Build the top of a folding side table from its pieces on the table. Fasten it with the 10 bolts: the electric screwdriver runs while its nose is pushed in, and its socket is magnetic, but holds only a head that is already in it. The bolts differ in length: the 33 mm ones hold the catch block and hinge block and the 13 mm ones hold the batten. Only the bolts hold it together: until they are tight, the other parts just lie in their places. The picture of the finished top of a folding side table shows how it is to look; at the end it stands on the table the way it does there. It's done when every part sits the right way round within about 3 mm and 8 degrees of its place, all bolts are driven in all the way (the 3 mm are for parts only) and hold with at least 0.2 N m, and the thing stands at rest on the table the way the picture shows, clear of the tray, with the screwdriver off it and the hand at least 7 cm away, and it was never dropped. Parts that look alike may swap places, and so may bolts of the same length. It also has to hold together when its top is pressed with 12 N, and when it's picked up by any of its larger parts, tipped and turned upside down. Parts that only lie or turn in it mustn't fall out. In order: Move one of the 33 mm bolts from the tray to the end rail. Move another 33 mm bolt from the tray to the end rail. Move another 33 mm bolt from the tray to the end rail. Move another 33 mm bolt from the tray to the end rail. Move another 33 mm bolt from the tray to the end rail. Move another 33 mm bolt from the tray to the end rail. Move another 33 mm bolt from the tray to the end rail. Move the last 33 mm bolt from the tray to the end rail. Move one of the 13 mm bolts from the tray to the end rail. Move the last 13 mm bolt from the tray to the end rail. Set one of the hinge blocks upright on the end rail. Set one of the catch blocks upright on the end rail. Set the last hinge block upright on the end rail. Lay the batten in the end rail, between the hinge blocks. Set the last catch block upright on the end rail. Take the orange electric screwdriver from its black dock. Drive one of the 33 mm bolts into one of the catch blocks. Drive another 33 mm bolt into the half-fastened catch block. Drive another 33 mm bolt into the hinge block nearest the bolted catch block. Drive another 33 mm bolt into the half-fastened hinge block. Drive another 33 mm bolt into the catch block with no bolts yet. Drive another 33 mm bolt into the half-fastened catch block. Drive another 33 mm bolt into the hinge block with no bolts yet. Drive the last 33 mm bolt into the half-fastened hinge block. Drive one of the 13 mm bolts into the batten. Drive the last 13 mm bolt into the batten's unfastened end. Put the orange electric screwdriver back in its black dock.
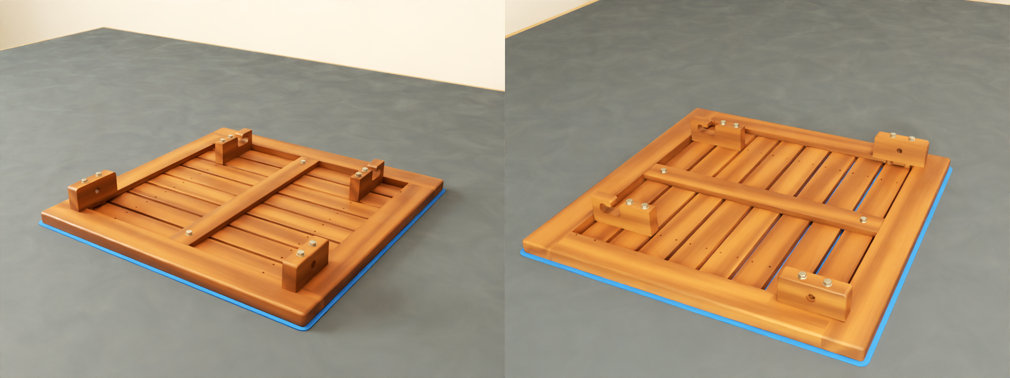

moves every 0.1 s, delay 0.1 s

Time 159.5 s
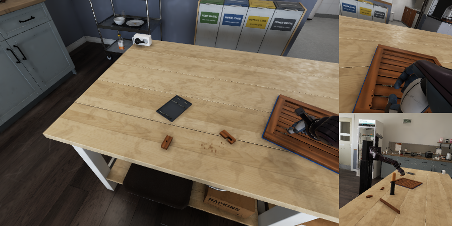C547 R609619340478590537583498556005t515527591i515551592m506536562r492533556l482533550e611561246 E516547

hold
hold
R499500500
hold
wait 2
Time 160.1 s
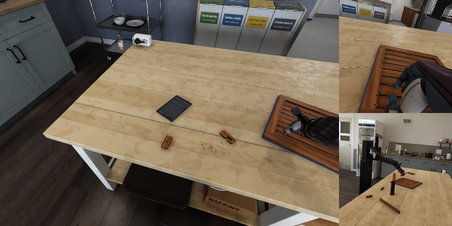C547 R608619341477590538583498555005t515527591i515551592m506536562r492533556l482533550e610562247 E516547

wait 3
B500501500
B501507504
B502518512
B504532520
B505544527
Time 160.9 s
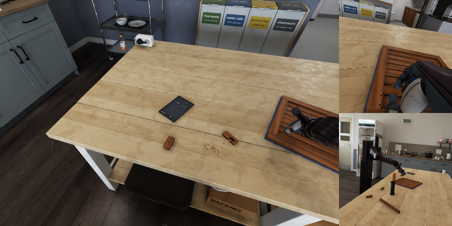C547 R607619341477590538583498555005t515527591i515551592m506536562r492533556l482533550e609562247 E516547

B506553533
B506559537
B506562539
B506561539
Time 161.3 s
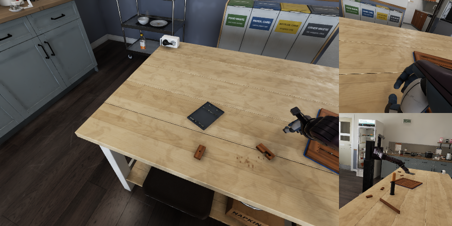C547 R608619341477590538583498556005t515527591i515551592m506536562r492533556l482533550e610562247 E516547

B506558537
B505552533
B505543527
R501499498 B504531520
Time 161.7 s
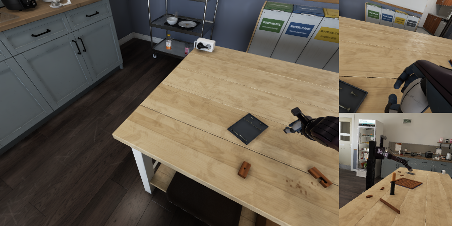C547 R608619340477590538583498555005t515527591i515551592m506536562r492533556l482533550e611562246 E516547

B502518511
hold
hold
hold
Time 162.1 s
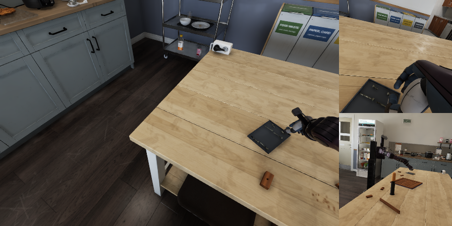C547 R609619340478590538583498555005t515527591i515551592m506536562r492533556l482533550e611562246 E516547

hold
hold
hold
hold
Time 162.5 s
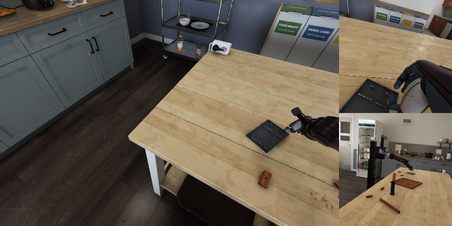C547 R608619341477590538583498555005t515527591i515551592m506536562r492533556l482533550e610562247 E516547

hold
hold
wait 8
R498503500
R497512502500499500500
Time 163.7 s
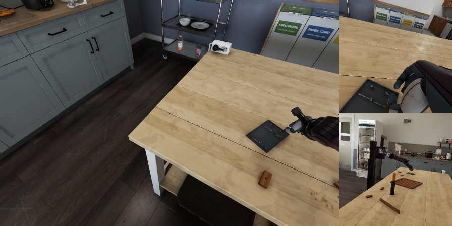C547 R608619341477590538583498555005t515527591i515551592m506536562r492533556l482533550e610562247 E516547

R496520504500498500500
R495524505500498500500
R496522504
R497518503500499499500
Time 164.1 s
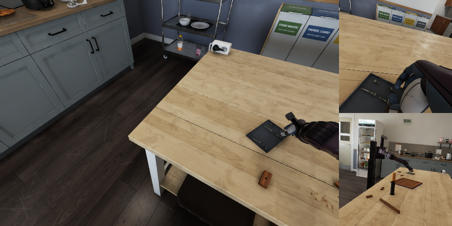C547 R607626342476590537582498557005t515527591i515551592m506536562r492533556l482533550e609566249 E516547

R498513501
R499509500
R499505500500500500500
R499503500
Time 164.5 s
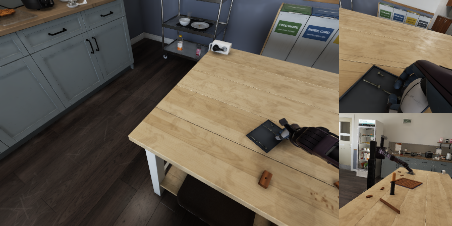C547 R607633343477590537581498558005t515527591i515551592m506536562r492533556l482533550e607569251 E516547

R499503499
R499502499
R499501500
R499501500
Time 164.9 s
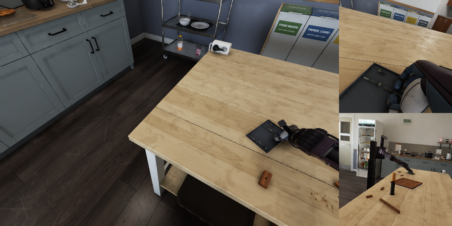C547 R607635343476590537581498558005t515527591i515551592m506536562r492533556l482533550e607570251 E516547

hold
hold
Rt499504500i500495500
hold
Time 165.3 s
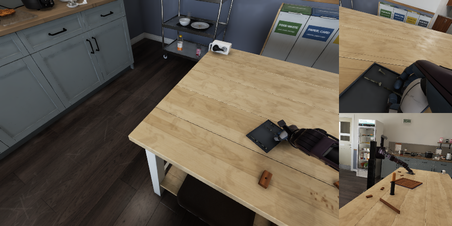C547 R607635343476590537581498558004t515527590i515551592m506536562r492533556l482533550e607570251 E516547

Rt500504500i501495500
Rt500503500i501495500
Ri501495500
Rt500503501
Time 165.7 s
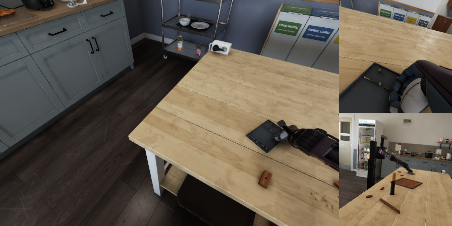C547 R607635343476590537581498558000t515532590i516545592m506536562r492533556l482533550e607570251 E516547

Rt500499500i500499499
Rt500501499i500498498r500501499l501500499
Rt500503498i501496497m500500497r500500497l501500498
hold
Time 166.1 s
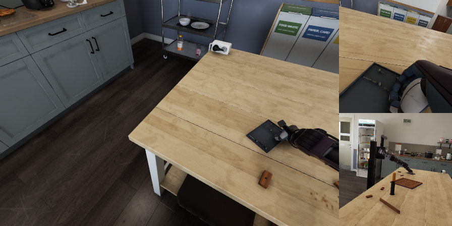C547 R607635343476590537581498558000t515532590i516543591m506536562r492534555l482533549e607570251 E516547

Ri500496498r500500497l500500498
Rm500500497l500500498
Rr500500498
Rm500500497r500500498l500500498
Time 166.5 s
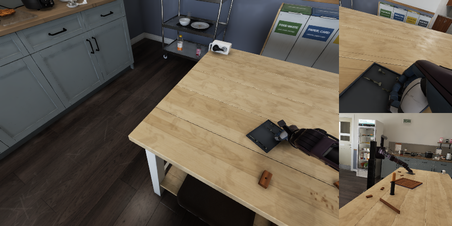C547 R607635343476590537581498558000t515532590i516543591m506537558r492534552l482533547e607570251 E516547

Rr500500498
Rm500500498l500501498
R499499500m500501498r500501499
R499496500
R499494499t500504498r499501499l500501499
R499492499
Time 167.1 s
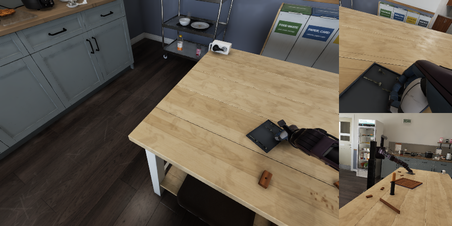C547 R606634343476590536581498558000t515532590i516543591m506537554r492534549l482534544e607570251 E516547

R499488500r500501499
R498482500r500501499e503488498
R500473500
R502466499499498499500
